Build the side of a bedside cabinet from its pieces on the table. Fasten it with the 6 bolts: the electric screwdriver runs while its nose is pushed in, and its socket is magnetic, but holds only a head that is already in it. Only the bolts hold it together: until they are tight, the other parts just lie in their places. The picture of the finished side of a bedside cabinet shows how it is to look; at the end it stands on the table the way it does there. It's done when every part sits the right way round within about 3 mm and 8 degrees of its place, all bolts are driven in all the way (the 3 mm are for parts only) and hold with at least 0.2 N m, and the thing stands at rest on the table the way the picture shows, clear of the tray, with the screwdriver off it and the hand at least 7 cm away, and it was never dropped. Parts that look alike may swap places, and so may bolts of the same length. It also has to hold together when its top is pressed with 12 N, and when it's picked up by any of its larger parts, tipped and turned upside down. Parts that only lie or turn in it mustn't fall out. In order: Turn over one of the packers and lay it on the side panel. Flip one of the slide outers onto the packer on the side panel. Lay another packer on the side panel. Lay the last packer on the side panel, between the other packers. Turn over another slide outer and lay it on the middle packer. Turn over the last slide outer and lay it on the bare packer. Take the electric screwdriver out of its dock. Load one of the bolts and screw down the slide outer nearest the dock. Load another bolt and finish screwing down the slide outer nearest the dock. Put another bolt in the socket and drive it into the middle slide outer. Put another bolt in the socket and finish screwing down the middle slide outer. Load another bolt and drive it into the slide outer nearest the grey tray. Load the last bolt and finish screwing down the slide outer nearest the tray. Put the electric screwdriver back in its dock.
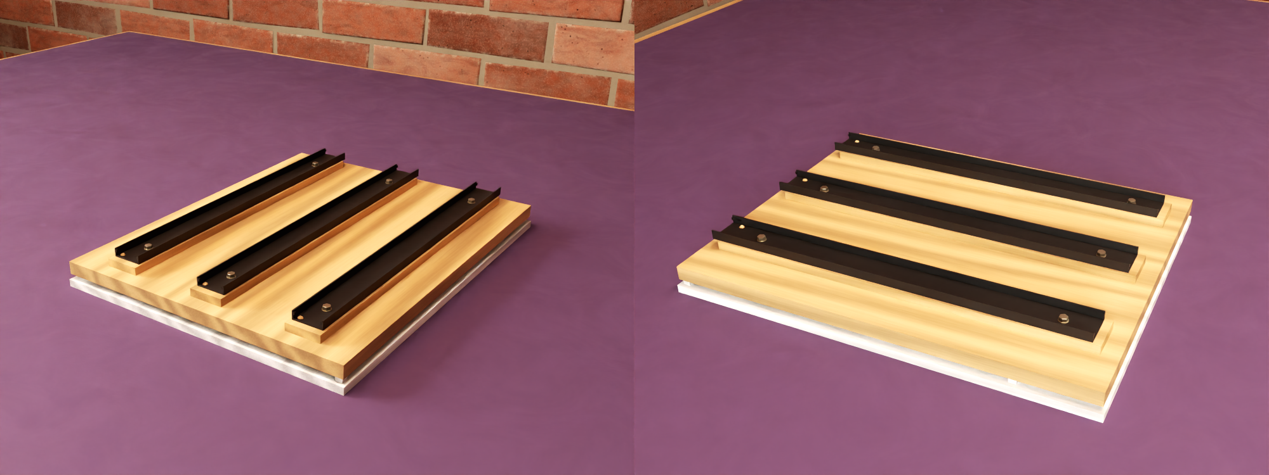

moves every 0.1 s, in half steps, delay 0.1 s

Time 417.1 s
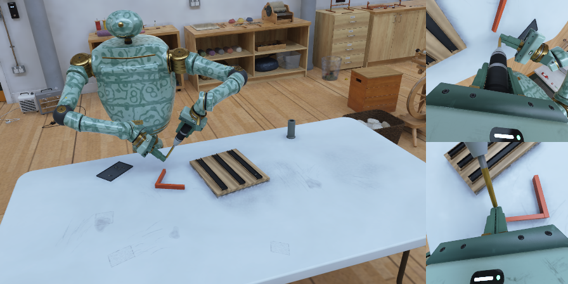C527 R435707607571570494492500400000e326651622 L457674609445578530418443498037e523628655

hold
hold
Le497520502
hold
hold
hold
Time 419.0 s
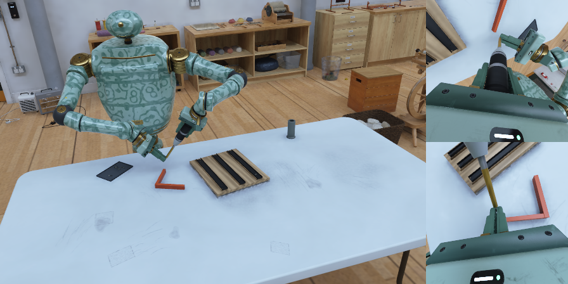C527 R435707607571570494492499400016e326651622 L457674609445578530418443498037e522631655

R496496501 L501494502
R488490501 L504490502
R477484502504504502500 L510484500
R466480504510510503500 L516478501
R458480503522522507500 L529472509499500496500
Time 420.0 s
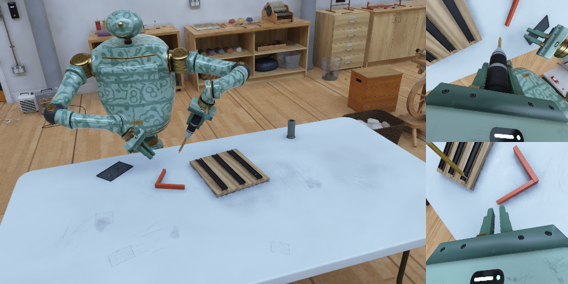C527 R420703607560580494456527414012e316649623 L472667615457585530411454503037e528623664

R448504500541560517500e482494503 L594498561495512469500
R448504500539562517500 L595502558495514469500
R448504500535562519500 L593504557495514469500
R446508499533562519500 L592508555495514469500
R446508499530564518500 L582516550497512471500
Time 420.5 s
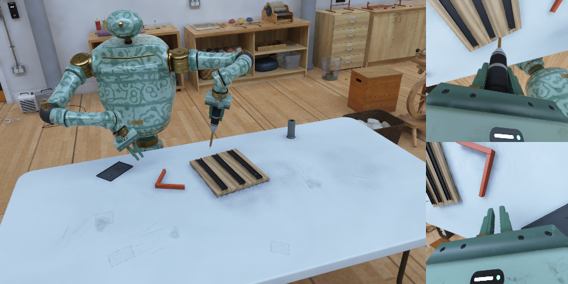C527 R405704608544590496415541466012e311649624 L498667631487595528403482516037e532615682

R446506499530566518500 L569524542496510476500
R447508498525568519500 L548528530499508484500
R448510500523568518500 L523528516
R449510497521568519500 L509522506
R446512496519568521500 L502512503499500498500
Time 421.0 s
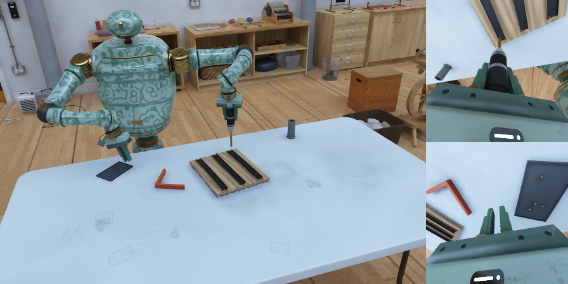C527 R391706609527596498409526533012e306649626 L513674640506596526403500524037e533612693

R447512498515570519500 L500504503
R447512498511570519500
R448516500509566520500e492490499
R451520500508562519500
R463524499505550514500e496492498
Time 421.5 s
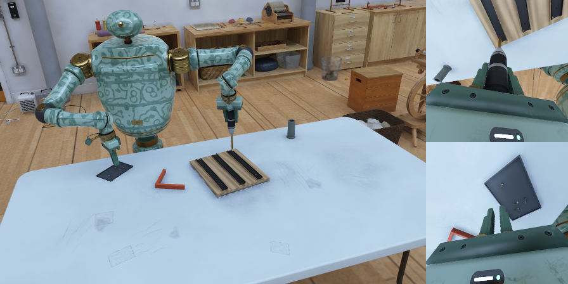C527 R378709608508600500446504584012e304650627 L514676640507597525403501524037e533612694

R476530500502534510500e499492496
R486526500502518506500
R496520501
R500512500
hold
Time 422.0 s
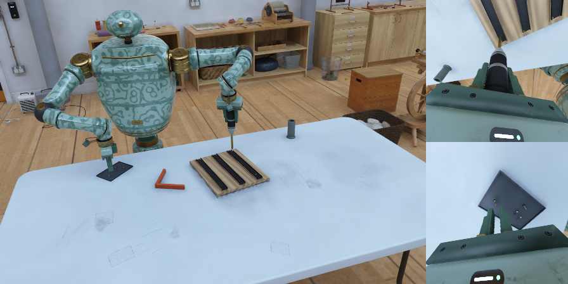C527 R372716608500600502472498596012e304649627 L514676640507596525403501524037e533612694

R498500501
hold
hold
hold
hold
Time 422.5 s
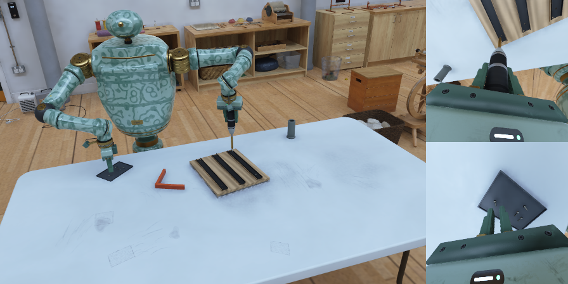C527 R372717608500600502472498596012e304650627 L514676640507597525403501524037e533612694

hold
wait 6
L497498500
L496500498
L496502498
L497504500
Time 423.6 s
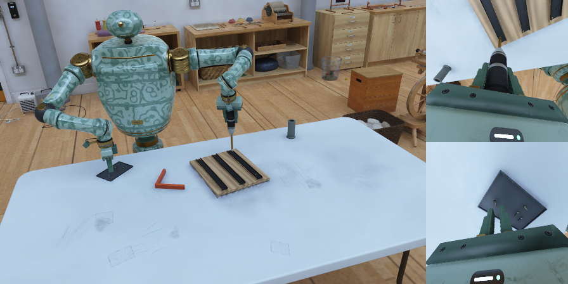C527 R372717608500600502472498596012e304650627 L513677640507597525403501524037e533612693

L497504500
hold
L497500500
L499500498
L500500500
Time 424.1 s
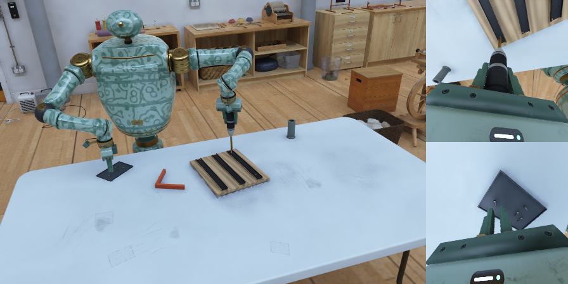C527 R372717608500600502472498596012e304650627 L513678640507597525403501524037e533612692

hold
hold
hold
hold
hold
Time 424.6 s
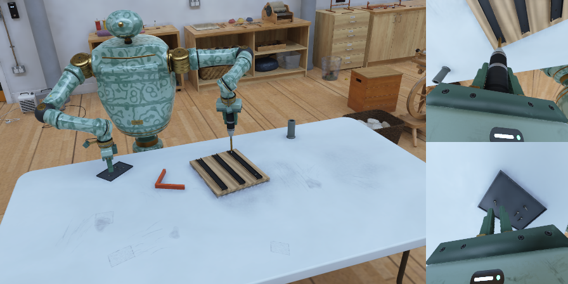C527 R372717608500600502472498596012e304650627 L513679640507596526403500524037e533612692

hold
hold
hold
hold
hold
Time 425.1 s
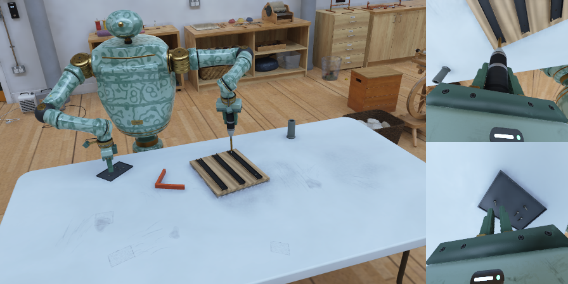C527 R372717608500600502472498596012e304650627 L513679640507596526403500524037e533612692

L498500501
L498504501
L500506500
L500506500
L500506500
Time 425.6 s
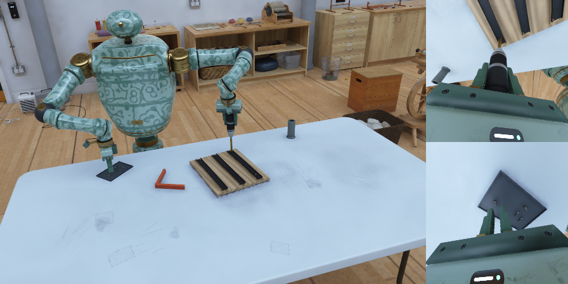C527 R372717608500600502472498596012e304650627 L513680640507596525403500524037e533613692

L500506500
L500506500
hold
L500504500
hold
